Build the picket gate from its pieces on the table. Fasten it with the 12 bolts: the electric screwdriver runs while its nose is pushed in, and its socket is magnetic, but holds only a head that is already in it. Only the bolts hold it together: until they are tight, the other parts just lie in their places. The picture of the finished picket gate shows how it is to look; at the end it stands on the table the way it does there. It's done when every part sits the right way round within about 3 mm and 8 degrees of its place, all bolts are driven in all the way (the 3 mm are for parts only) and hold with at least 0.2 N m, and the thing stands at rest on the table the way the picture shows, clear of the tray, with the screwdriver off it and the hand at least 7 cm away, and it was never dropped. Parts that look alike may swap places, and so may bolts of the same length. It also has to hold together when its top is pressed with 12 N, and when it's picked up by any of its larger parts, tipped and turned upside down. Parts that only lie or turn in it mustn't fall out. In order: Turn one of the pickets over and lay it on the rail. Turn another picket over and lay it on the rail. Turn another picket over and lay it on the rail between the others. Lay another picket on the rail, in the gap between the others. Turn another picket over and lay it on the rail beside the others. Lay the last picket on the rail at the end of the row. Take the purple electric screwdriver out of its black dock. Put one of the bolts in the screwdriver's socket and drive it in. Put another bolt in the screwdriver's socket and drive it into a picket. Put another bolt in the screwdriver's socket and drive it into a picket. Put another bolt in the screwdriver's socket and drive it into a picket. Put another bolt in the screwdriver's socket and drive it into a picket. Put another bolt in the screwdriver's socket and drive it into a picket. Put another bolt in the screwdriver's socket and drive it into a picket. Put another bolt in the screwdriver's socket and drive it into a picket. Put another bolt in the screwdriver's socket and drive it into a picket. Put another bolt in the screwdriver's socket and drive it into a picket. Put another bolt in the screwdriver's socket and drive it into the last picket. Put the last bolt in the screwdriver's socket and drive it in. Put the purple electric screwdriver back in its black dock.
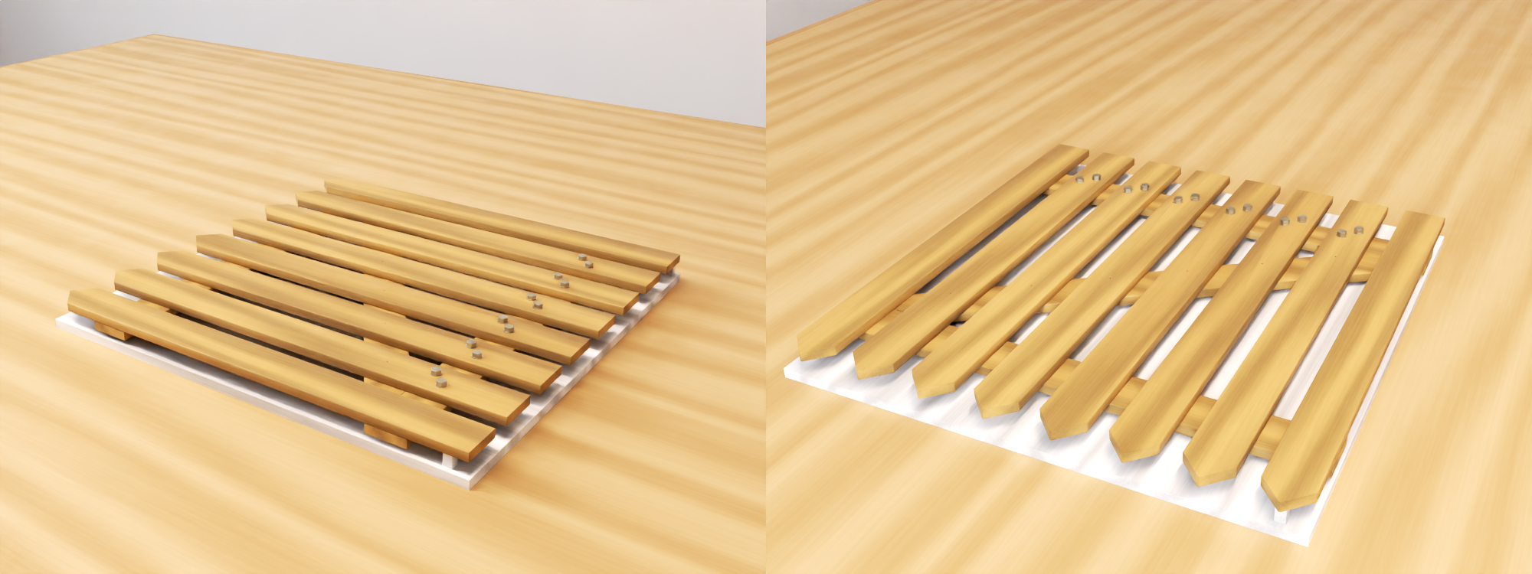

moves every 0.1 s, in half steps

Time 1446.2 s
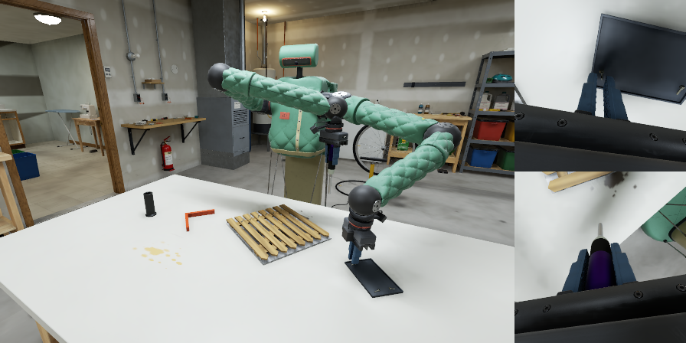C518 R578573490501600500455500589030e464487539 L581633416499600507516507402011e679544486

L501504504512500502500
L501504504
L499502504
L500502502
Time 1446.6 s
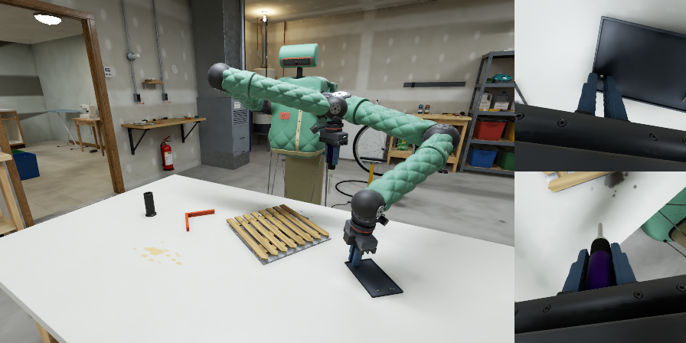C518 R578573490501600500455500589030e464487539 L581635416498599513516513402011e678545486

L500502502
L500502502
hold
hold
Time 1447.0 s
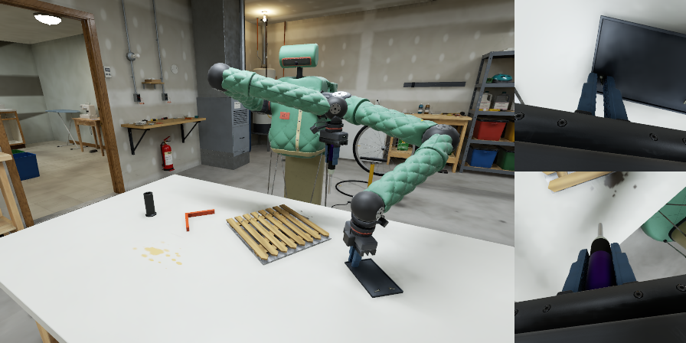C518 R578573490501600500455500589030e464487539 L581636416498599513516513402011e677545486

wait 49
L499496504500500500497
hold
L499496504500500500497
hold
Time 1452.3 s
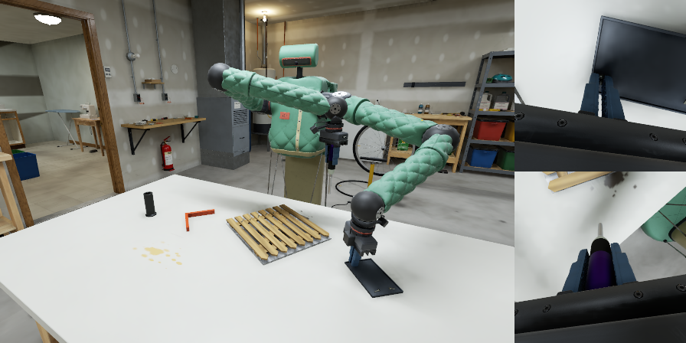C518 R578573490501600500455500589030e464487539 L581636416498599513516513402006e678545486

hold
L500496502500500500506
hold
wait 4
L500494502498500500500
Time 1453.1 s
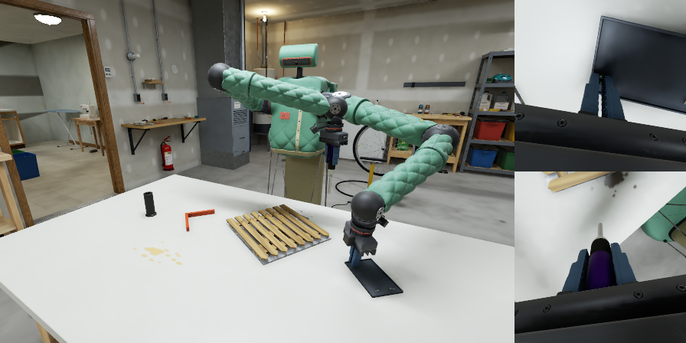C518 R578573490501600500455500589030e464487539 L581636416498599513516513402006e678545486

L500494500494500499500
L503494496490500498500
L503494496488500498500
L503496496488500498500
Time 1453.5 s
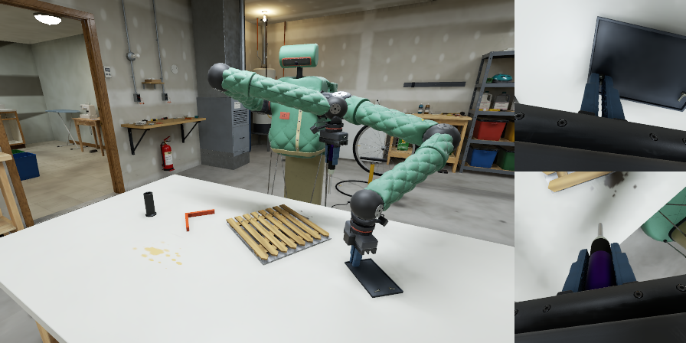C518 R578573490501600500455500589030e464487539 L582635415499600507516507402006e679545486

L503496496488500498500
L503496496490500496500
hold
L500498502498500500500
